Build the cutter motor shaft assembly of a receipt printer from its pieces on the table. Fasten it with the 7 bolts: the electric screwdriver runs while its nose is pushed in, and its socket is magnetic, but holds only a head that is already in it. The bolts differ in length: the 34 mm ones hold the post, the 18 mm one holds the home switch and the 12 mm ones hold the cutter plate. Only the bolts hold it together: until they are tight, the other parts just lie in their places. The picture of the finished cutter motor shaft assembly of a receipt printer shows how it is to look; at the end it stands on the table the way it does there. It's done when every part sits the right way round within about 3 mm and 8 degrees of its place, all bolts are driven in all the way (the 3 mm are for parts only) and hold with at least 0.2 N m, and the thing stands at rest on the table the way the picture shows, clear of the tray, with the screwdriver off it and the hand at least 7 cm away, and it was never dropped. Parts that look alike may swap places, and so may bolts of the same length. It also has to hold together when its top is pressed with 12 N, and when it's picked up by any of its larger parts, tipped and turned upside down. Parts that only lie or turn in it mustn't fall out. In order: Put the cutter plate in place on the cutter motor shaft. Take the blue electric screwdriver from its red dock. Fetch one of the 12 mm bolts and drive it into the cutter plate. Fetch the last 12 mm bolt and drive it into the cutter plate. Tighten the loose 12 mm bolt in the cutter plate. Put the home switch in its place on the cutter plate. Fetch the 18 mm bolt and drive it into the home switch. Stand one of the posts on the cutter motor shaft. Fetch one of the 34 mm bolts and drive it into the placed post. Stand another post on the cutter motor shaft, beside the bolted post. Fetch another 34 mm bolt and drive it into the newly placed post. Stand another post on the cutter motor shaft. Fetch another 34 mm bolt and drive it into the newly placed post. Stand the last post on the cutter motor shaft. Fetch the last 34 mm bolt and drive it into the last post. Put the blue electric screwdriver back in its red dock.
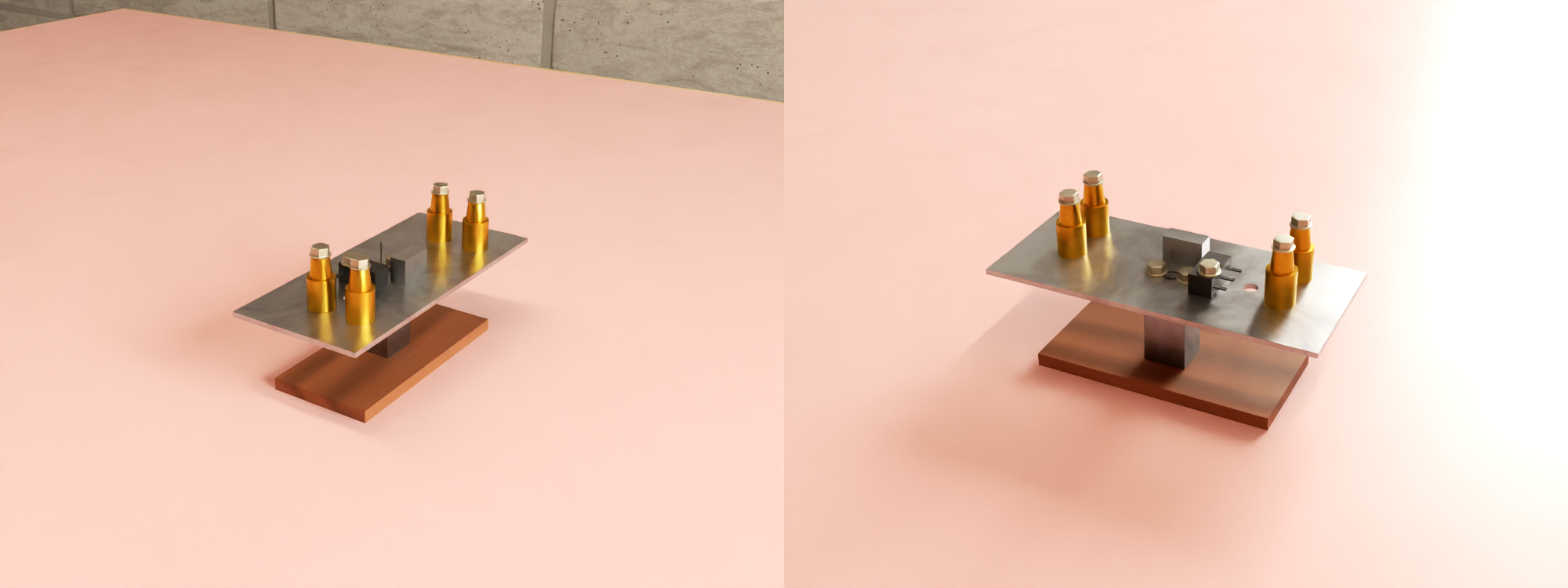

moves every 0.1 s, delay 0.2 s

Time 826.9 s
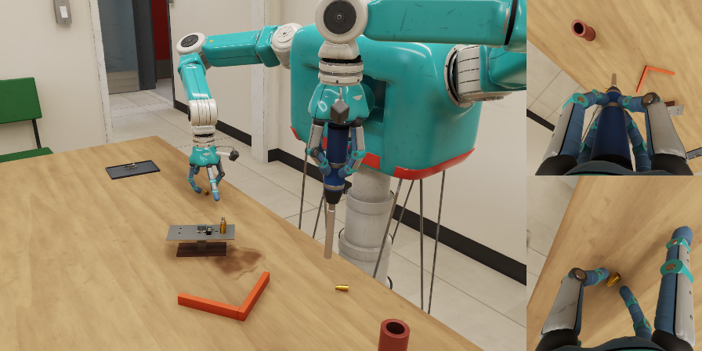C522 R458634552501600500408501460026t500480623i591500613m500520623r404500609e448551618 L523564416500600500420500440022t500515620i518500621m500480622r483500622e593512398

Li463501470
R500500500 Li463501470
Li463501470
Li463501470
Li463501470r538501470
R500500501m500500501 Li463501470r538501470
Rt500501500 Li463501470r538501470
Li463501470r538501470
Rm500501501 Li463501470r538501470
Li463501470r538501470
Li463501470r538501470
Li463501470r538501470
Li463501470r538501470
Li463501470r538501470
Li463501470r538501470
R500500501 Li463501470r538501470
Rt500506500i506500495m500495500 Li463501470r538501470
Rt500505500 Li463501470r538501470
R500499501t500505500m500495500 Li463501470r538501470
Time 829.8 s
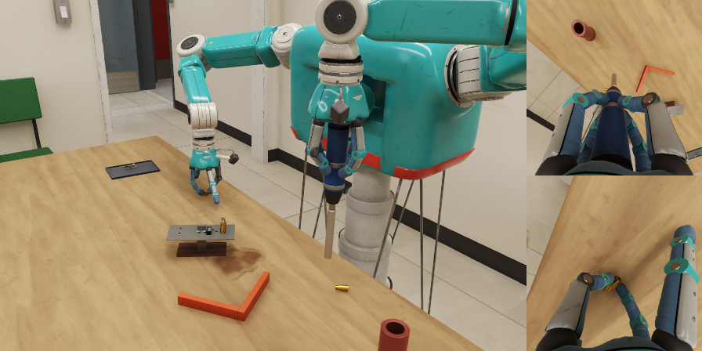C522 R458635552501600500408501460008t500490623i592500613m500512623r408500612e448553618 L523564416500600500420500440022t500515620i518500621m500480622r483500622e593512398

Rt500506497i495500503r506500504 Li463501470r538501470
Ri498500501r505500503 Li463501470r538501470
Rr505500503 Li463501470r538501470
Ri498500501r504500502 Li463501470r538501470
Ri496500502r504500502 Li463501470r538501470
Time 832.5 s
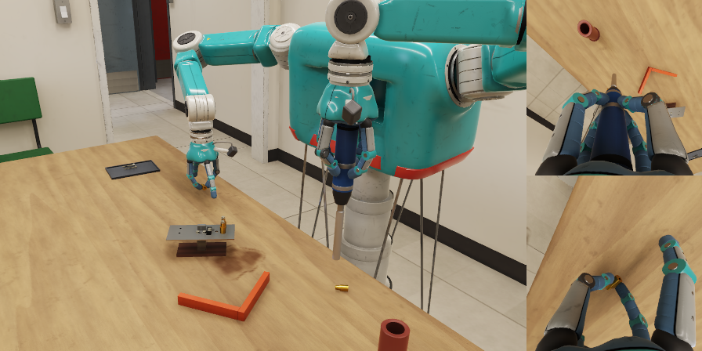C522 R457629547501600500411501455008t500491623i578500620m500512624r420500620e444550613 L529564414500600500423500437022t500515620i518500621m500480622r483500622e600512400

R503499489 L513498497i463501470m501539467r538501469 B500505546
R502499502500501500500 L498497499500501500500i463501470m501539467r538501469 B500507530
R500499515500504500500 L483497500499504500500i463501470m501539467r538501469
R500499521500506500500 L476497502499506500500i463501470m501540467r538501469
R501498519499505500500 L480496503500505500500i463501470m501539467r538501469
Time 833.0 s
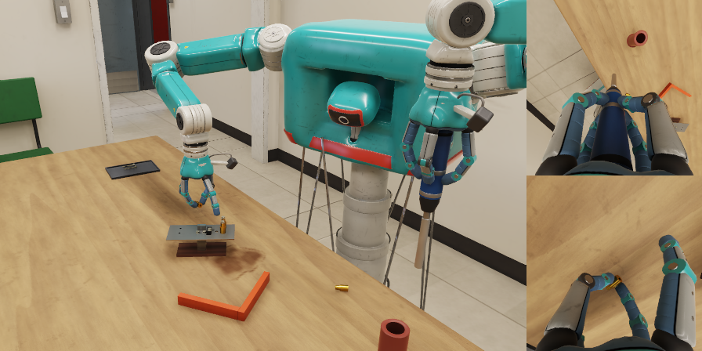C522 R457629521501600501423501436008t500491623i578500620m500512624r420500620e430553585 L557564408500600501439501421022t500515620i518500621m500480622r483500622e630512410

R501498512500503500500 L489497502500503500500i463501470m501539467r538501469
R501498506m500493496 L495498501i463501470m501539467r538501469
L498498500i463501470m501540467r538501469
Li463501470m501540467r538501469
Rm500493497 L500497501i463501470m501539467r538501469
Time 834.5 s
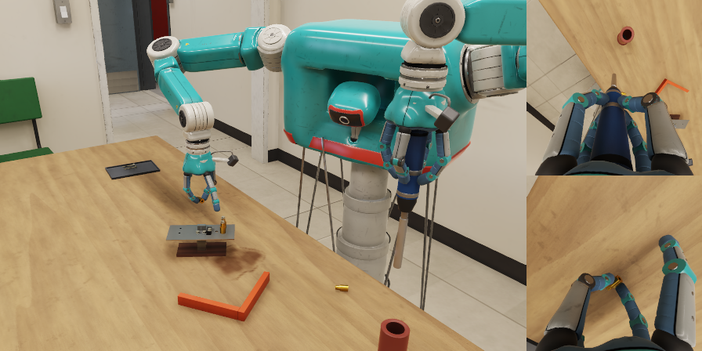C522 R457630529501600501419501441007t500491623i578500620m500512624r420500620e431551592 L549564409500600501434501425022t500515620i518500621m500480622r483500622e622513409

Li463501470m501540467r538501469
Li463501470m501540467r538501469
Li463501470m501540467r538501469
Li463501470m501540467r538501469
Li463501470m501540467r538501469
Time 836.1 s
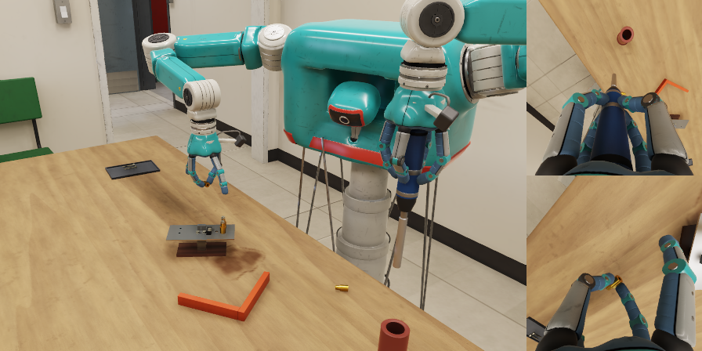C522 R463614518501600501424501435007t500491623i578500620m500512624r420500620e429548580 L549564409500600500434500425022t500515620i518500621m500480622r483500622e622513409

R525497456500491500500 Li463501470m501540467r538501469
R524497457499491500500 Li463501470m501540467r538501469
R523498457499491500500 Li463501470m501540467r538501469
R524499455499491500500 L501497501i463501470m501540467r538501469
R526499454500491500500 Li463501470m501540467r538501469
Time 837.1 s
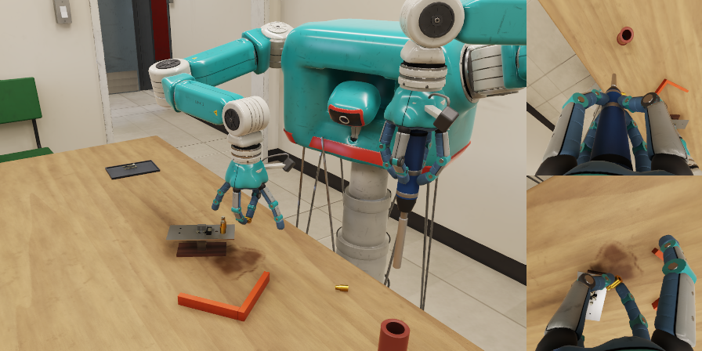C522 R490613468501600502450502413007t500491623i578500620m500512623r420500620e447555526 L549564409500600500434501425022t500515620i518500621m500480622r483500622e621512409

R521516464499492500500 Li463501470m501540467r538501469
R514524476499495500500 Li463501470m501540467r538501469
R508527488499498500500e517511491 Li463501470m501540467r538501469
R503522496499499500500 Li463501470m501540467r538501469
R501513499t500502499m500493497 Li463501470m501540467r538501469
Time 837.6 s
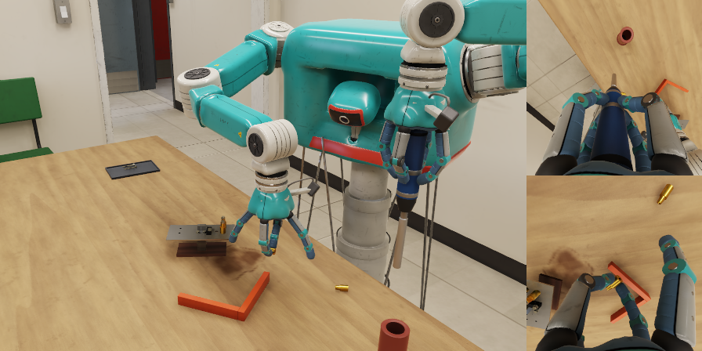C522 R501620448501600501463502407007t500491623i578500620m500512623r420500620e465558510 L549564409500600500434500425022t500515620i518500621m500480622r483500622e621512409

R500506501 L501497501i463501470m501540467r538501469
R501496501500500500500 Li463501470m501540467r538501469
Li463501470m501540467r538501469
Rt500502499 Li463501471m501540467r538501470
Li463501471m501540467r538501470
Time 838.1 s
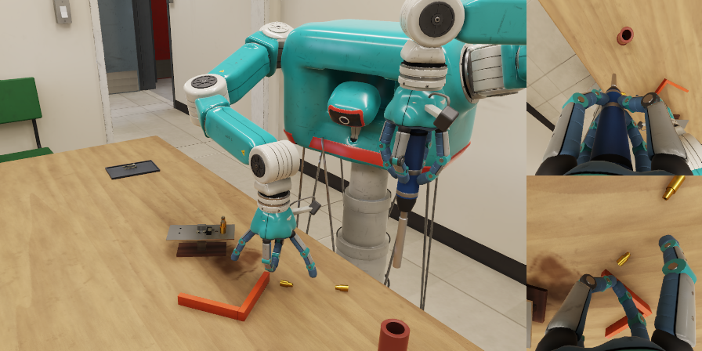C522 R502626446501600501464501407000t500495621i578500620m500505621r420500620e467561509 L549564409500600501434501425022t500515620i518500621m500480622r483500622e622513409

R500498501 Li463501471m501540467r538501470
Rt500496502i517500490m500504502r484500490 Li463501470m501540467r538501469
Li463501470m501540467r538501469
Rr486500490 Li463501471m501540467r538501470
Ri505500495r495500496 Li463501471m501540467r538501470
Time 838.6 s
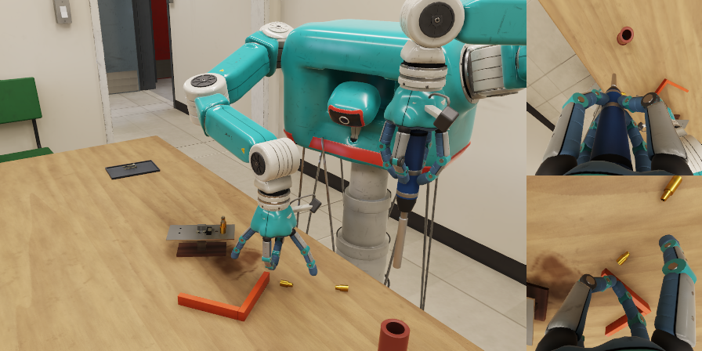C522 R502626446501600501464501407000t500494621i581500619m500506621r418500619e467560509 L549564409500600501434501425022t500515620i518500621m500480622r483500622e622513409

Ri503500497r497500497 Li463501471m501540467r538501470
Ri503500497 Li463501471m501540467r538501470
Rr498500498 Li463501470m501540467r538501469
Rr498500498 Li463501470m501540467r538501469
Rr498500498 Li463501471m501540467r538501470
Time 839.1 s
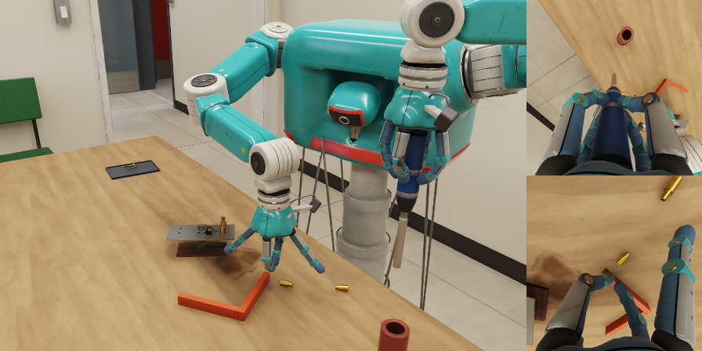C522 R502626446501600501464501407005t500491623i593500612m500509623r406500610e467560509 L549564409500600501434501425022t500515620i518500621m500480622r483500622e622513409

Rr498500498 Li463501471m501540467r538501470
Li463501471m501540467r538501470
Rr498500498 Li463501471m501540467r538501470
Li463501471m501540467r538501470
Li463501471m501540467r538501470
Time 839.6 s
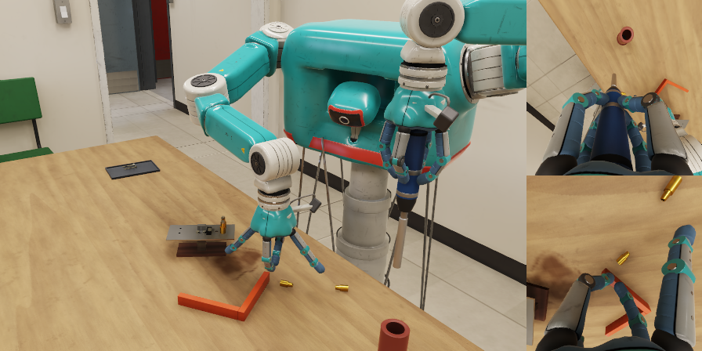C522 R502626446501600501464501407005t500491623i593500612m500509623r407500611e467560509 L549564409500600501434501425022t500515620i518500621m500480622r483500622e621513409

Rr498500498 Li463501471m501540467r538501470
Li463501471m501540467r538501470
Rr496500496 Li463501471m501540467r538501470
Li463501471m501540467r538501470
Li463501471m501540467r538501470
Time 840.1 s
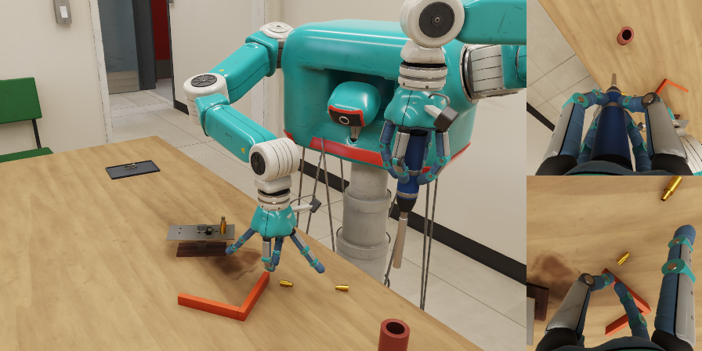C522 R502626446501600501464501407005t500491623i593500612m500509623r408500613e467560509 L549564409500600501434501425022t500515620i518500621m500480622r483500622e621513409

Li463501471m501540467r538501470
Li463501471m501540467r538501470
Li463501471m501540467r538501470
Li463501471m501540467r538501470
Li463501471m501540467r538501470
Li463501471m501540467r538501470
Li463501471m501540467r538501470
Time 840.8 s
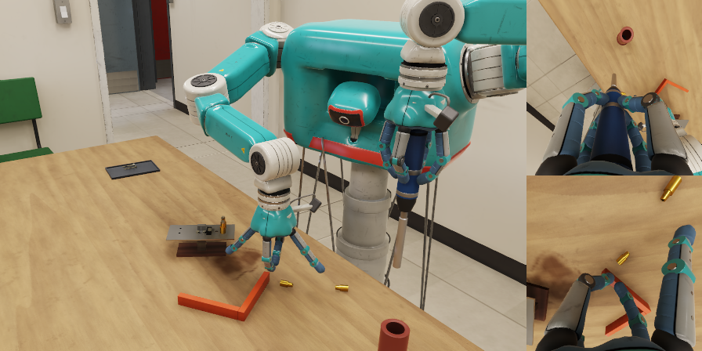C522 R502626446501600501464501407005t500491623i593500612m500509623r408500612e467560509 L549564409500600501434500425022t500515620i518500621m500480622r483500622e621513409

Li463501471m501540467r538501470
Li463501471m501540467r538501470
Li463501471m501540467r538501470
Li463501471m501540467r538501470
Li463501471m501540467r538501470
Li463501471m501540467r538501470
Li463501471m501540467r538501470
Li463501471m501540467r538501470
Li463501471m501540467r538501470
Li463501471m501540467r538501470
Li463501471m501540467r538501470
Li463501471m501540467r538501470
Li463501471m501540467r538501470
Li463501471m501540467r538501470
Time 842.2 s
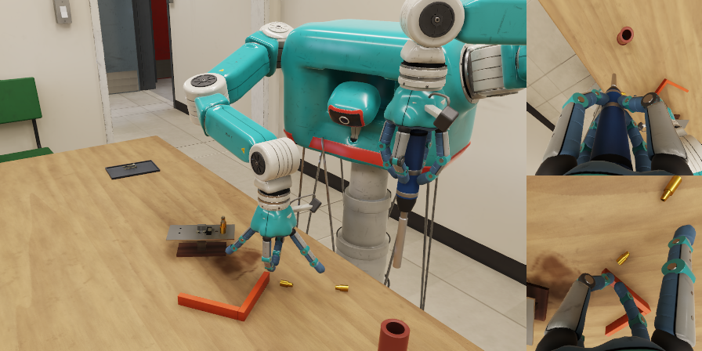C522 R502626446501600501464501407005t500491623i593500612m500509623r408500612e467560509 L549564409500600501434501425022t500515620i518500621m500480622r483500622e621513409

Li463501471m501540467r538501470
Li463501471m501540467r538501470
Li463501471m501540467r538501470
Li463501471m502540467r538501470
Li463501471m502540467r538501470
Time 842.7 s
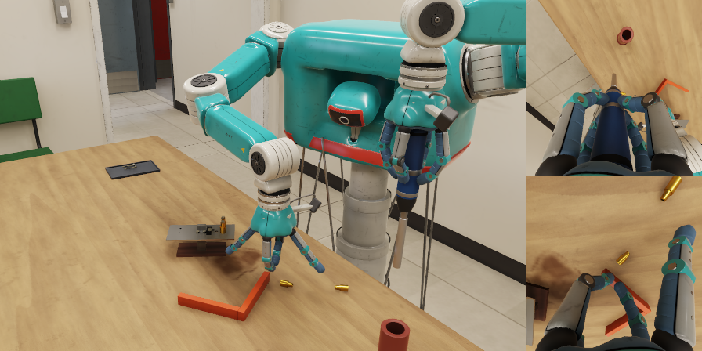C522 R502626446501600501464501407005t500491623i593500612m500509623r408500612e467560509 L549564409500600501434501425022t500515620i518500621m500480622r483500622e621513409

Li463501471m502540467r538501470
Li463501471m502540467r538501470
Li463501471m502540467r538501470
Li463501471m502540467r538501470
Li463501471m502540467r538501470
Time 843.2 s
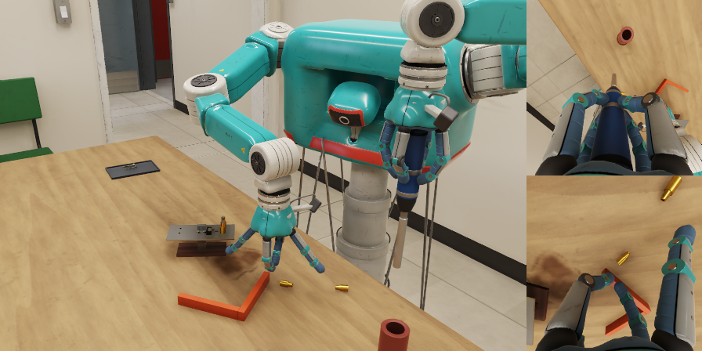C522 R502626446501600501464501407005t500491623i593500612m500509623r408500612e467560509 L549564409500600501434501425022t500515620i518500621m500480622r483500622e621513409

Li463501471m502540467r538501470
Li463501471m502540467r538501470
Li463501471m502540467r538501470
Li463501471m502540467r538501470
Li463501471m502540467r538501470
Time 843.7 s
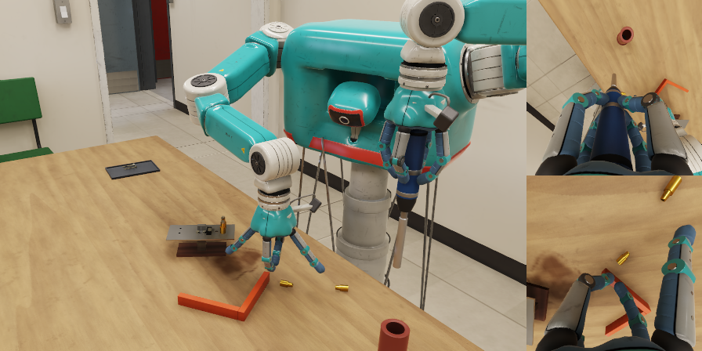C522 R502626446501600501464501407005t500491623i593500612m500509623r408500612e467560509 L549564409500600501434501425022t500515620i518500621m500480622r483500622e622513409

Li463501471m502540467r538501469
Li463501471m502540467r538501469
Li463501471m502540467r538501470
Li463501471m502540467r538501470
Li463501471m502540467r538501470
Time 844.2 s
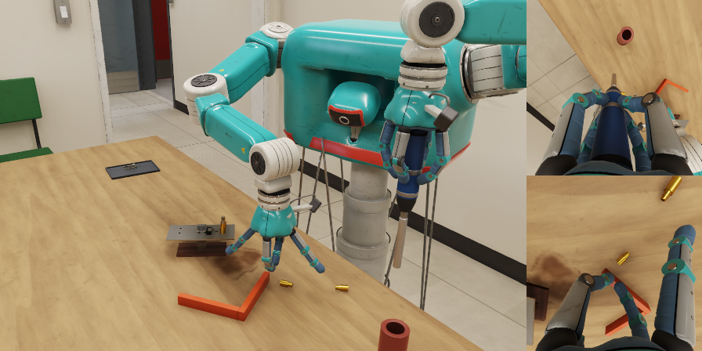C522 R502626446501600501464501407005t500491623i593500612m500509623r408500612e467560509 L549564409500600501434501425022t500515620i518500621m500480622r483500622e622513409

Li463501471m502540467r538501469
Li463501471m502540467r538501469
Li463501471m502540467r538501470
Li463501471m502540467r538501470
Li463501471m502540467r538501470
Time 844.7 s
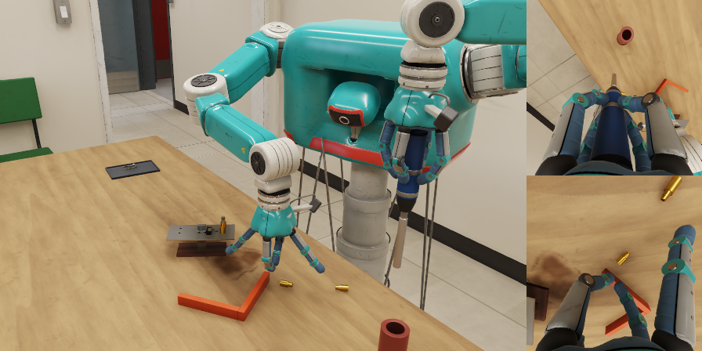C522 R502626446501600501464501407005t500491623i593500612m500509623r408500612e467560509 L549564409500600501434501425022t500515620i518500621m500480622r483500622e622513409

Li463501471m502540467r538501469
Li463501471m502540467r538501469
Li463501471m502540467r538501469
Li463501471m502540467r538501470
Li463501471m502540467r538501470
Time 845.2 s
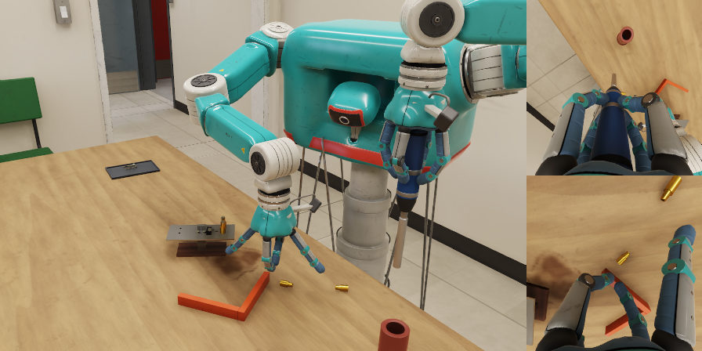C522 R502626446501600501464501407005t500491623i593500612m500509623r408500612e467560509 L549564409500600501434501425022t500515620i518500621m500480622r483500622e622513409

Li463501471m502540467r538501469
Li463501471m502540467r538501469
Li463501471m502540467r538501469
Li463501471m502540467r538501470
Li463501471m502540467r538501470
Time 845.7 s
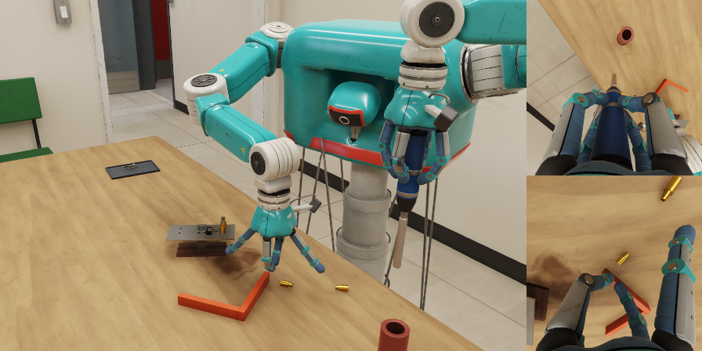C522 R502626446501600501464501407005t500491623i593500612m500509623r408500612e467560509 L549564409500600501434501425022t500515620i518500621m500480622r483500622e622513409

Li463501471m502540467r538501469
Li463501471m502540467r538501469
Li463501471m502540467r538501469
Li463501471m502540467r538501469
Li463501471m502540467r538501469
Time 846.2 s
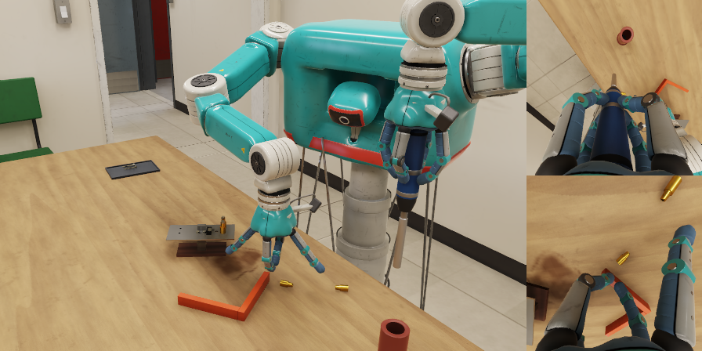C522 R502626446501600501464501407005t500491623i593500612m500509623r408500612e467560509 L549564409500600501434501425022t500515620i518500621m500480622r483500622e622513409

Li463501471m502540467r538501469
Li463501471m502540467r538501469
Li463501471m502540467r538501469
Li463501471m502540467r538501469
Li463501471m502540467r538501469
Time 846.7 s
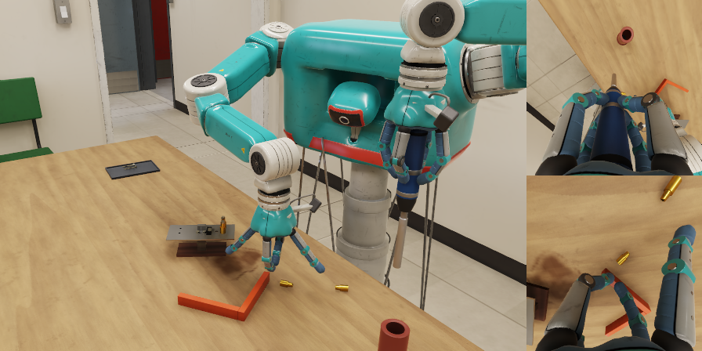C522 R502626446501600501464501407005t500491623i593500612m500509623r408500612e467560509 L549564409500600501434501425022t500515620i518500621m500480622r483500622e622513409

Li463501471m502540467r538501469
Li463501471m502540467r538501469
Li463501471m502540467r538501469
Li463501471m502540467r538501469
Li463501471m502540467r538501469
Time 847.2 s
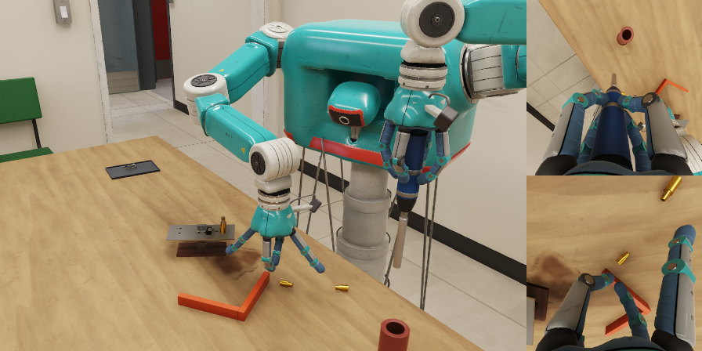C522 R502626446501600501464501407005t500491623i593500612m500509623r408500612e467560509 L549564409500600501434501425022t500515620i518500621m500480622r483500622e622513409

Li463501471m502540467r538501469
Li463501471m502540467r538501469
Li463501471m502540467r538501469
Li463501471m502540467r538501469
Li463501471m502540467r538501469
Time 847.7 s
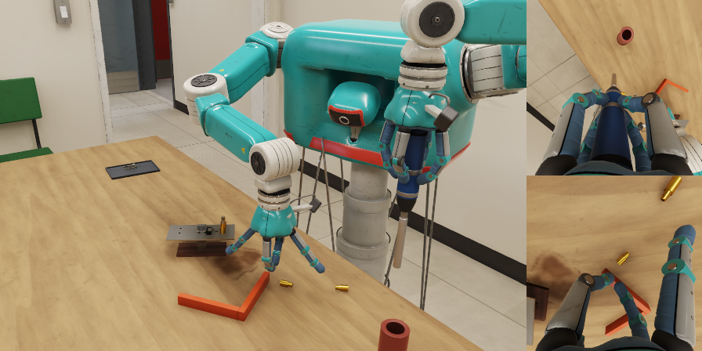C522 R502626446501600501464501407005t500491623i593500612m500509623r408500612e467560509 L549564409500600501434501425022t500515620i518500621m500480622r483500622e622513409

Li463501471m502540467r538501469
Li463501471m502540467r538501469
Li463501471m502540467r538501469
Li463501471m502540467r538501470
Li463501471m502540467r538501470
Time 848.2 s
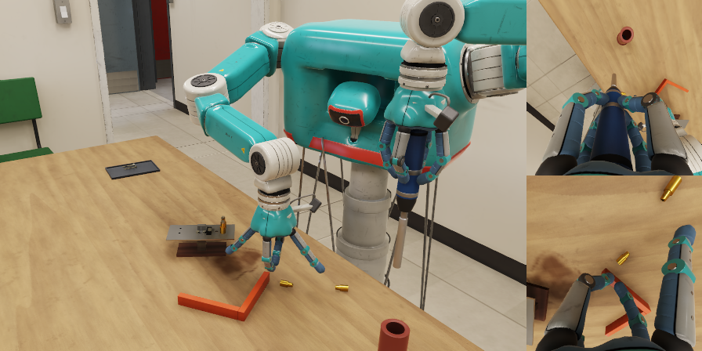C522 R502626446501600501464501407005t500491623i593500612m500509623r408500612e467560509 L549564409500600501434501425022t500515620i518500621m500480622r483500622e622513409

Li463501471m502540467r538501469
Li463501471m502540467r538501469
Li463501471m502540467r538501469
Li463501471m502540467r538501470
Li463501471m502540467r538501470
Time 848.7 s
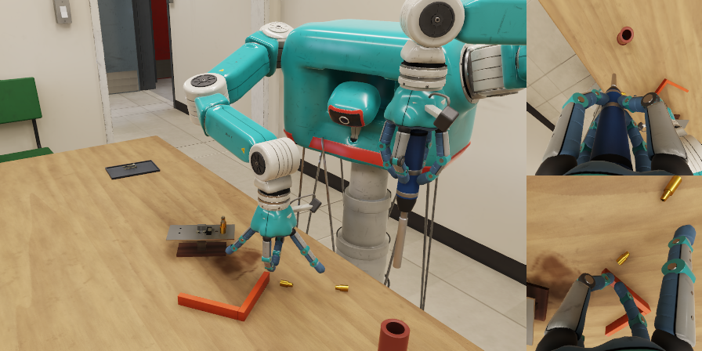C522 R502626446501600501464501407005t500491623i593500612m500509623r408500612e467560509 L549564409500600501434501425022t500515620i518500621m500480622r483500622e622513409

Li463501471m502540467r538501470
Li463501471m502540467r538501469
Li463501471m502540467r538501469
Li463501471m502540467r538501470
Li463501471m502540467r538501470
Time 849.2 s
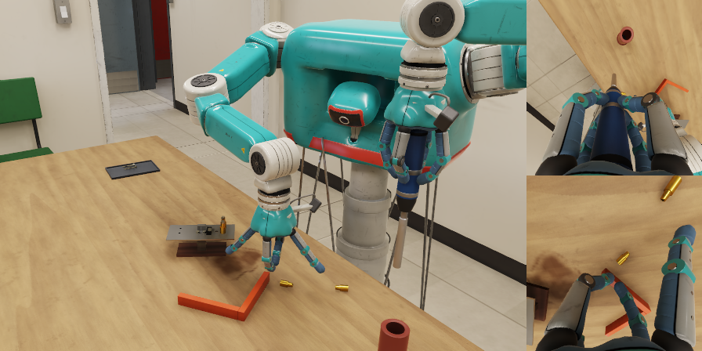C522 R502626446501600501464501407005t500491623i593500612m500509623r408500612e467560509 L549564409500600501434501425022t500515620i518500621m500480622r483500622e622513409

Li463501471m502540467r538501470
Li463501471m502540467r538501470
Li463501471m502540467r538501470
Li463501471m502540467r538501470
Li463501471m502540467r538501470
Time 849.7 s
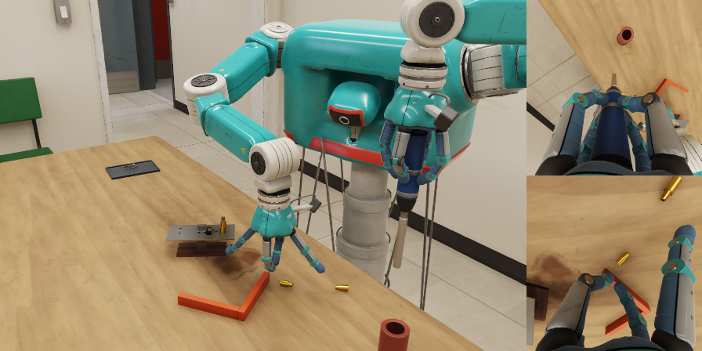C522 R502626446501600501464501407005t500491623i593500612m500509623r408500612e467560509 L549564409500600501434501425022t500515620i518500621m500480622r483500622e622513409

Li463501471m502540467r538501470
Li463501471m502540467r538501470
Li463501471m502540467r538501470
Li463501471m502540467r538501470
Li463501471m502540467r538501470
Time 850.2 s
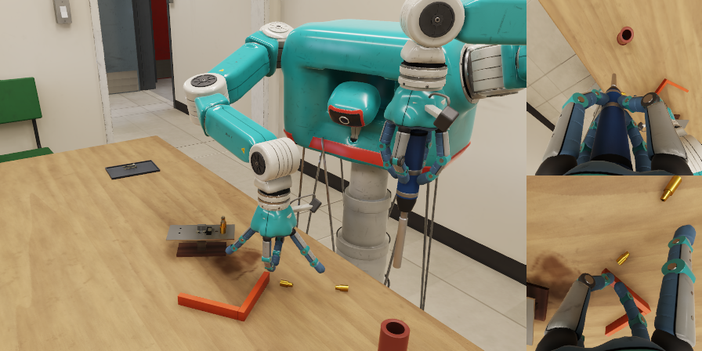C522 R502626446501600501464501407005t500491623i593500612m500509623r408500612e467560509 L549564409500600501434501425022t500515620i518500621m500480622r483500622e622513409

Li463501471m502540467r538501470
Li463501471m502540467r538501470
Li463501471m502540467r538501470
Li463501471m502540467r538501470
Li463501471m502540467r538501470
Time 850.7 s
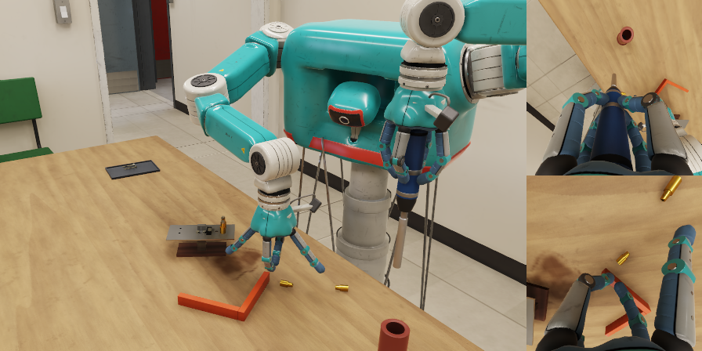C522 R502626446501600501464501407005t500491623i593500612m500509623r408500612e467560509 L549564409500600501434501425022t500515620i518500621m500480622r483500622e622513409

Li463501471m502540467r538501470
Li463501471m502540467r538501470
Li463501471m502540467r538501470
Li463501471m502540467r538501470
Li463501471m502540467r538501470
